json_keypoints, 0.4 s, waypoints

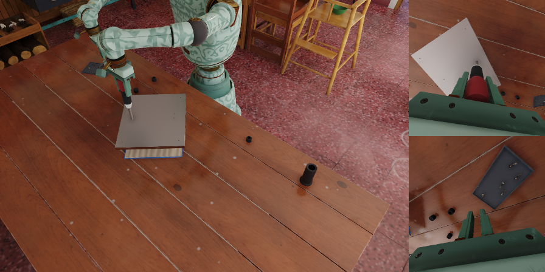R 552 -171 104, -5 20 -98, -3 -98 -20, 15. L 638 331 248, 1 0 -100, 25 -97 0, 37. Base. Camera 897 1237 972, -38 -55 -74, -82 57 -1
{"right": {"points": [558.1, -194.4, 221.5, 552.7, -153.8, 107.4, 551.8, -187.8, 100.6]}, "left": {"points": [636.8, 330.7, 367.6, 645.2, 303.4, 247.6, 630.9, 359.0, 247.7]}, "base": [0.0, 0.0, 0.000]}

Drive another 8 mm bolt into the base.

{"right": {"points": [555.2, -174.5, 190.6, 560.4, -157.6, 70.7, 550.1, -190.7, 70.6]}, "left": {"points": [638.3, 331.8, 364.1, 641.3, 321.8, 244.1, 636.3, 341.2, 244.0]}}
